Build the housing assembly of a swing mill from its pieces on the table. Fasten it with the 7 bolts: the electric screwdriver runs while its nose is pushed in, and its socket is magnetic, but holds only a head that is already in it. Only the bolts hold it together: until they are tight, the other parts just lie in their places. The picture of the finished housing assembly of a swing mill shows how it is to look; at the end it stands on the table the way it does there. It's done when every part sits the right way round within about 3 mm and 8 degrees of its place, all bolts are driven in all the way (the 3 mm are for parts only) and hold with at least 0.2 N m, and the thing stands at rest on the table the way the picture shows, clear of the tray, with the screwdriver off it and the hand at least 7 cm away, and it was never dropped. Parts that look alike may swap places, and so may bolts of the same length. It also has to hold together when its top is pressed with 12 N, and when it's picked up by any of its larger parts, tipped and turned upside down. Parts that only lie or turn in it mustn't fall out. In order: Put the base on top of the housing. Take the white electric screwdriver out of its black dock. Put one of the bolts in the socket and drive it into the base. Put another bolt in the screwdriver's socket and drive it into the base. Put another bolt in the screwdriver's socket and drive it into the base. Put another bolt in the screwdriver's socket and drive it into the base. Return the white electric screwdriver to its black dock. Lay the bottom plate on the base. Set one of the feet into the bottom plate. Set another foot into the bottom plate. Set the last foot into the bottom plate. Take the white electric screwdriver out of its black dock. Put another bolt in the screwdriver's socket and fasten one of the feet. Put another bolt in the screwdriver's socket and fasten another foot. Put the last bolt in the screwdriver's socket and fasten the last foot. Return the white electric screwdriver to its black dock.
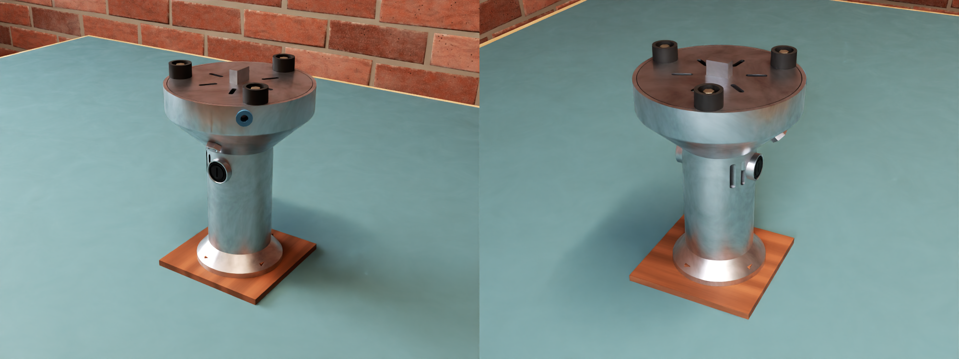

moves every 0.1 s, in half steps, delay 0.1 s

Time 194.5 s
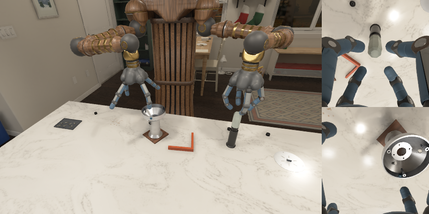C532 R462609448500600500564500423177t500401679i645500658m500598679r354500657e379551511 L587607417500600500598500481061t500540679i540500679m500460679r460500679e658547493

R406524523502524501500t500507500m500489500e450514558
R405524524500526500500t500506500m500488500
R401522527500526500500t500506500m500489500
R400518525502526501500t500507500m500489500e459512566
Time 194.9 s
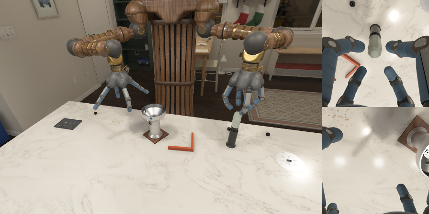C532 R441615453501600500548500413153t500412679i645500658m500584679r354500657e367555526 L587607417500600500598500481061t500540679i540500679m500460679r460500679e658548493

R402520525502526501500t500508500m500495500
R403522521499524502500t500508500m500492500
R403526518499524502500t500508500m500494500e472512558
R405522522502526501500t500508500m500489500
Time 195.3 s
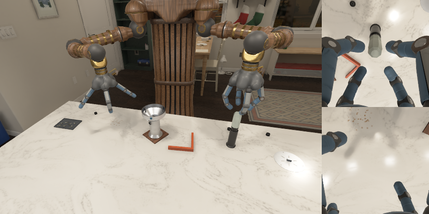C532 R420619458500600500531500405134t500421679i645500658m500574679r354500657e358558542 L587607417500600500598500481061t500540679i540500679m500460679r460500679e658547493

R407520526502526501500t500508500m500488500
R407522528499526502500t500510500m500488500e481512560
R405526529499526502500t500511500m500488500
R403528528500526500500t500512500m500488500
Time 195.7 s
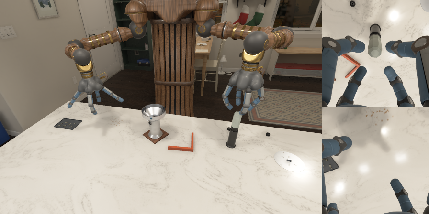C532 R399625463500600500511500401110t500431679i645500658m500561679r354500657e352561556 L587607417500600500598500481061t500540679i540500679m500460679r460500679e658547493

R404530526500526500500t500512500m500488499e488514550
R402526525499526502500t500512500m500488494
R404522523501526503500t500512499m500489491
R405520524501526503500t500512494m500493493e495506535
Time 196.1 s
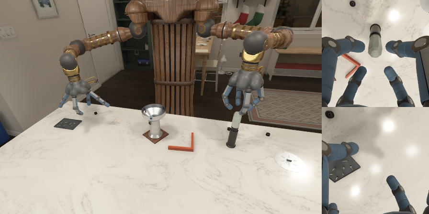C532 R377631468501600500491500400080t500447679i645500658m500546677r354500657e349564569 L587607417500600500598500481061t500540679i540500679m500460679r460500679e658547493

R407518526499524502500t500512490m500494492
R407518526499524502500t500510488m500491492
R409522527500526500500t500511490m500488494e498506523
R408522524500526500500t500510494m500489497
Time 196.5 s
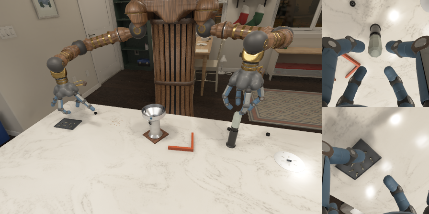C532 R356636473501600500473500404054t500462669i645500658m500536666r354500657e348566577 L587607417500600500598500481061t500540679i540500679m500460679r460500679e658547493

R405522522501526503500m500490498
R405526522501524503500t500504499m500488499e501506506
R408528521499524502500t500503500m500493500
R429534519499518502500t500503500m500495500
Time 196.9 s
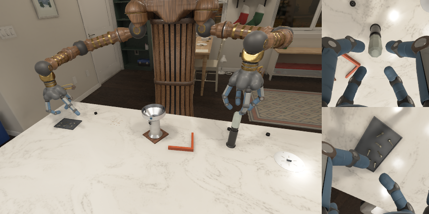C532 R335642478501600501454501411031t500472663i645500658m500523663r354500657e348567581 L586607417500600500598500481061t500540679i540500679m500460679r460500679e658547493

R456542514499512502500t500504500m500495500
R481540506499506504500t500506500
R496532502t500507500e503510492
R503516499
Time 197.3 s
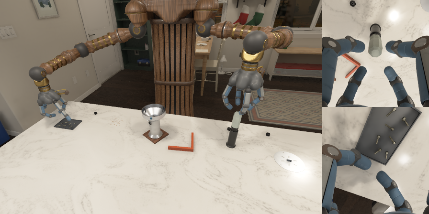C532 R324649481502600500446501416021t500476663i645500658m500517663r354500657e349572582 L586607417500600500598500481061t500540679i540500679m500460679r460500679e658547493

Rt500505500
Rt500502499m500497498r501500501
Rt500504497i497500502m500493495r506500505
Rt500502500i501500499m500501500r500501500
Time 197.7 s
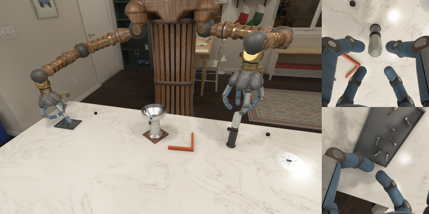C532 R324653480500600500446500416012t500483663i645500658m500514663r354500657e349572581 L586607417500600500598500481061t500540679i540500679m500460679r460500679e658547493

Rm500502502r499500499
Ri503500497
Ri504500496
Rm500501500
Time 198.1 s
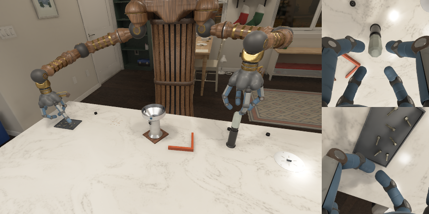C532 R324653481500600500446500416009t500486663i643500661m500514663r355500658e349572581 L586607417500600500598500481061t500540679i540500679m500460679r460500679e658547493

Ri503500497
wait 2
Ri503500497
Ri503500497
hold
Ri503500497
Ri503500497
Ri503500497
hold
Ri505500496
hold
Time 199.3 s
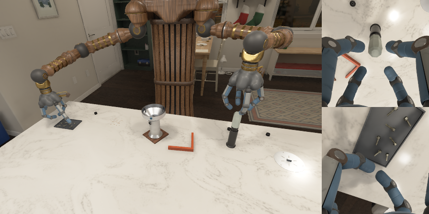C532 R324653481500600500446500416010t500486663i637500665m500514663r354500658e349572581 L586607417500600500598500481061t500540679i540500679m500460679r460500679e658547493

hold
Ri505500496
Ri505500496
hold
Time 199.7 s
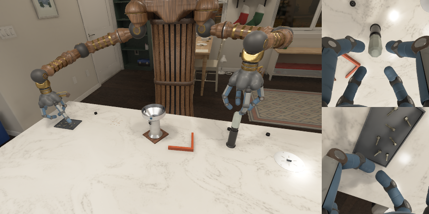C532 R324653481500600500446500416010t500486663i642500661m500514663r354500658e349572581 L586607417500600500598500481061t500540679i540500679m500460679r460500679e658547493

hold
hold
Ri502500498
hold
hold
Ri503500497
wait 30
L502500501
L502512504500504500500
L502526504499508502500
L501542503499512502500
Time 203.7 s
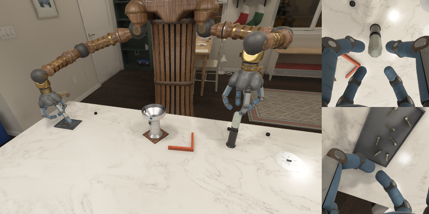C532 R324653481500600500446500416010t500486663i644500660m500514663r354500658e349572581 L586608418500600500598500480061t500540679i540500679m500460679r460500679e658548493

L502552501499514502500
L500550500499510502500e496524499
L502538501500506500500
L501528503
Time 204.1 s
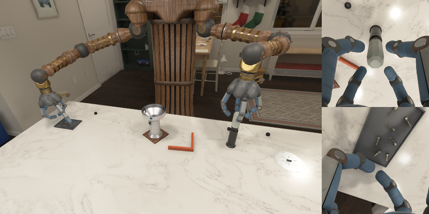C532 R324653480500600500446500416010t500486663i644500660m500514663r354500658e349572581 L586618417499600500596501471061t500540679i540500679m500460679r460500679e658554494

L502524501
L503514502
L503504502
hold
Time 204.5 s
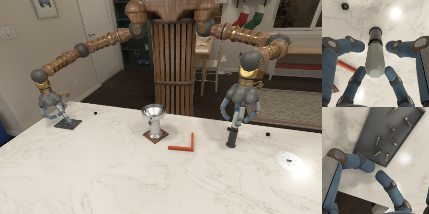C532 R324653480500600500446500416010t500486663i644500660m500514663r354500658e349571581 L586623417499600500595501470061t500540679i540500679m500460679r460500679e657556494

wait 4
Lt500498500i498500500m500502500r502500500
Lt500492500i493500500m500507500r507500500
Lt500488500i488500500m500512500r512500500
Lt500488500i488500500m500512500r512500500
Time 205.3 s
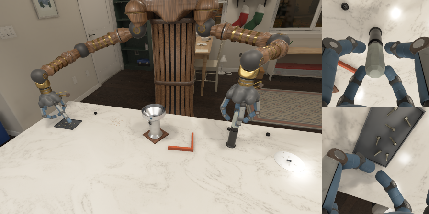C532 R324653481500600500446500416010t500486663i644500660m500514663r354500658e349571581 L586623417499600500595501470053t500536679i537500679m500463679r463500679e658556494

Lt500488500i488500500m500512500r512500500
Lt500488500i487500500m500513500r513500500
Lt500492500i491500500m500509500r509500500
Lt500493495i489500493m500512493r510500494
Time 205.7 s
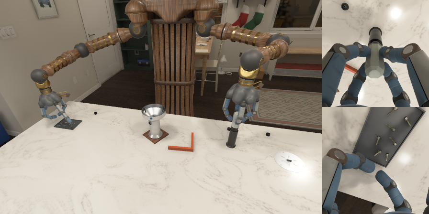C532 R324653481500600500446500416010t500486663i644500660m500514663r354500658e349571581 L586623417499600500595501470030t500524681i525500681m500474681r475500681e658556494

Lt500485488i476500483m500525483r522500484
Lt500477483i467500475m500534475r532500476
Lt500478486i468500479m500532478r530500479
Li470500480
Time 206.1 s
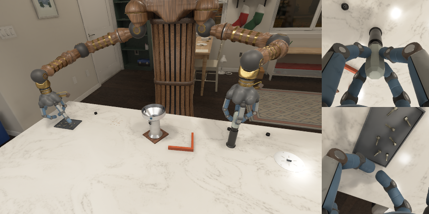C532 R324653480500600500446500416010t500486663i644500660m500514663r354500658e349572581 L586624417499600500595501470027t500523678i524500678m500476678r477500678e657557494

Lm501531480r530499481
hold
hold
hold
Lr529500481
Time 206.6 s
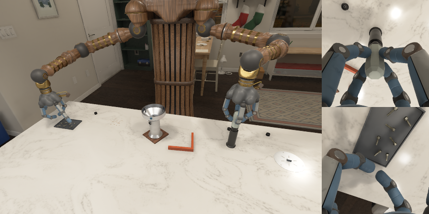C532 R324653480500600500446500416010t500486663i644500660m500514663r354500658e349571581 L586624417499600500595501470027t500523678i524500678m500476678r477500678e658557494

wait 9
L501484503
L502468504
L502444504
L502424501e498458492
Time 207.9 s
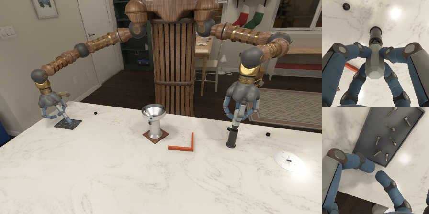C532 R324653480500600500446500416010t500486663i644500660m500514663r354500658e349571581 L586621418499600500595501470027t500523678i524500678m500476678r477500678e658555494

R501498503 L501408503m501531479
L497398505
L487398508e487442484
Re500504493 L476402510501498498500e482434480
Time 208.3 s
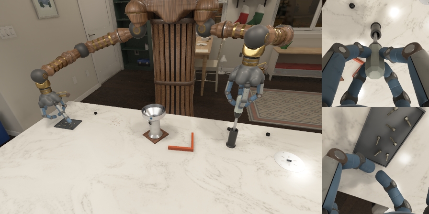C532 R324653481500600500446500416010t500486663i644500660m500514663r354500658e349572582 L586602418499600500595501470027t500523678i524500678m500476678r477500678e658546493

L455412513m501531480e473414476
L434426515e463424472
L418436521
L409456527500498500500e451470461
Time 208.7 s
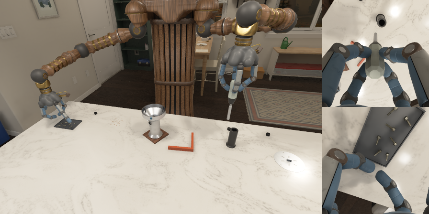C532 R324653481500600500446500416010t500486663i644500660m500514663r354500658e349572582 L574582421500600500596500471027t500523678i524500678m501476678r477500678e653529489

L407464526i470500481
L407466526m499531480e444476459
L407464526501498503500
L409462527e439474462
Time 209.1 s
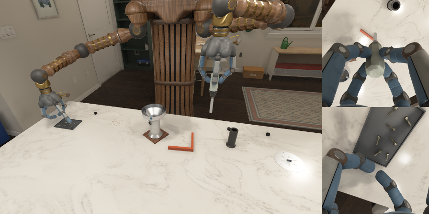C532 R324653481500600500446500416010t500486663i644500660m500514663r354500658e349572582 L553574426501600500596499472027t500523678i524500678m501476678r477500678e642522481

L410464528500498500500
L410464528500498500500e430474464
L409466530
L407466528501498503500r529500482e424476469
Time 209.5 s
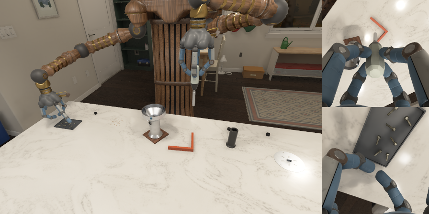C532 R324653481500600500446500416010t500486663i644500660m500514663r354500658e349572582 L535568431501600500597499474027t500523678i524500678m501476678r477500678e628516473

L406464527m498531480
L406462527500498500500e416474474
L407462528500498500500
L410464528499498502500e416476481
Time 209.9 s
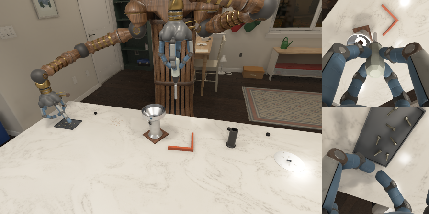C532 R324653481500600500446500416010t500486663i644500660m500514663r354500658e349572582 L511560437501600500597499476027t500523678i524500678m501476678r477500678e611510467

L412464529
L409464530499498502500e410478489
L407464528
L407464528499498502500e405478497
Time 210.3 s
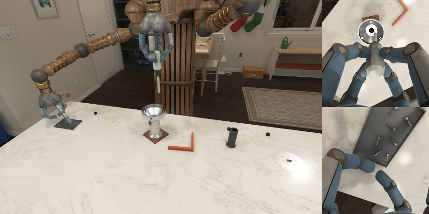C532 R324653481500600500446500416010t500486663i644500660m500514663r354500658e349572582 L491553443501600500597499477027t500523678i523500678m501476678r477500678e593505464

L408466531
L411464533499498502500e403480506
L410466532
L407466528499498502500e399486515
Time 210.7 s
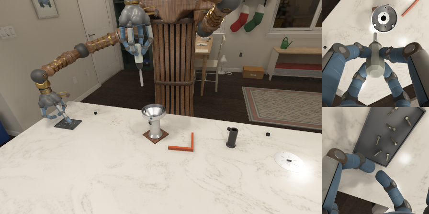C532 R324653481500600500446500416010t500486663i644500660m500514663r354500658e349572582 L470545449501600500598499478027t500523678i523500678m501476678r477500678e573500465

L410466525
L416466522499498502500e404488523
L428470520
L442474521
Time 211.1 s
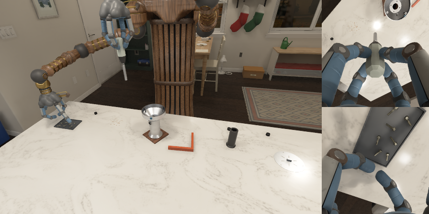C532 R324653481500600500446500416010t500486663i644500660m500514663r354500658e349572582 L450539454501600500598499480027t500523678i523500678m501476678r477500678e552497469

L461482517499498502500m498531479
L478486511e464496514
L491492506
hold
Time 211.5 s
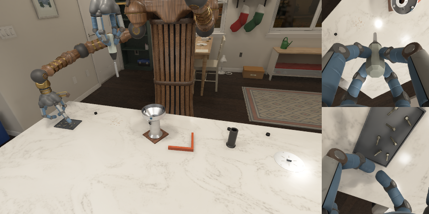C532 R324653481500600500446500416010t500486663i644500660m500514663r354500658e349572582 L441536457501600500598499481027t500523678i523500678m500476678r477500678e541495472

Lm497531480
hold
L502496504r529500482
Li471501482
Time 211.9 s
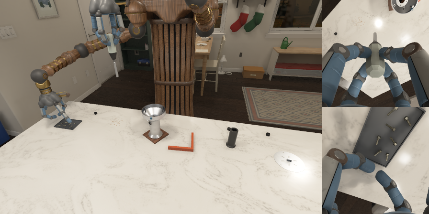C532 R324653481500600500446500416010t500486663i644500660m500514663r354500658e349572582 L441536457500600500598500481027t500523678i523500677m500476678r477500678e541495473

hold
Lm498531480
hold
hold
hold
L503496502
hold
hold
hold
hold
Li471502482
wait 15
Lr529499481
hold
hold
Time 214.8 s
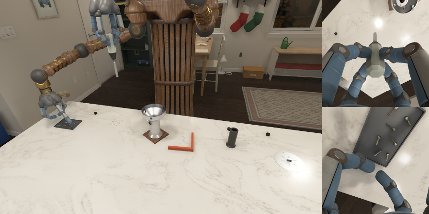C532 R324653481500600500446500416010t500486663i644500660m500514663r354500658e349572582 L441536457500600500598500481027t500523678i523500677m500476678r476500678e540495473

hold
hold
Lm497531480
hold
hold
hold
hold
Li472502483
hold
hold
hold
hold
hold
hold
hold
hold
hold
Li472503483
hold
Lt500478486
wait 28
R503500502 Lm496531480
R504510501
R507524500
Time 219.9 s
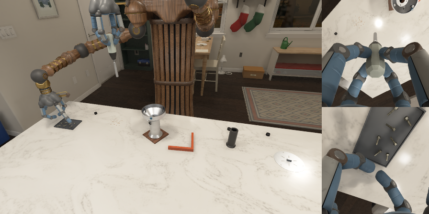C532 R324653481500600500446500416010t500486663i644500660m500514663r354500658e349572582 L441536457500600500598500481027t500523678i523500677m500476678r476500678e540495473

R510540500
R510548500
R506544499e507520486 Lt500477486
R503532499
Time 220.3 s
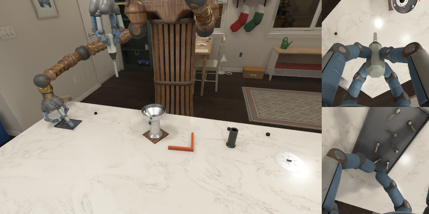C532 R325661480500600500446500416010t500486663i644500660m500514663r354500658e351577581 L441536457500600500598500481027t500523678i523500677m500476678r476500678e540495473

R503518499
R504510501
R503504502
hold
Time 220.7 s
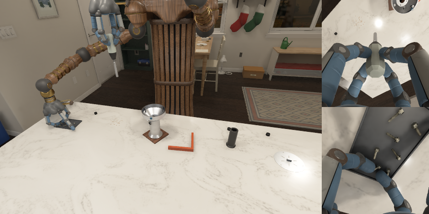C532 R325667480500600500446500416009t500486663i644500660m500514663r354500658e351579580 L441536457500600500598500481027t500523678i523500677m500476678r476500678e540495473

Rt500502500i502500498m500498500
R502500501t500505500m500496500
hold
Rt500504501m500496501
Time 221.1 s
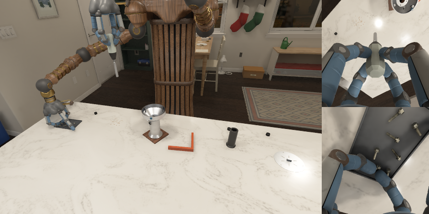C532 R325667480500600500446500416003t500490662i643500660m500511662r354500658e352579580 L441536457500600500598500481027t500523678i523500677m500476678r476500678e540495473

Rt500504501m500496501
Rt500499500m500501500
Rt500501498i502500498m500497497r502500502
Ri499500500m500496496r506500505
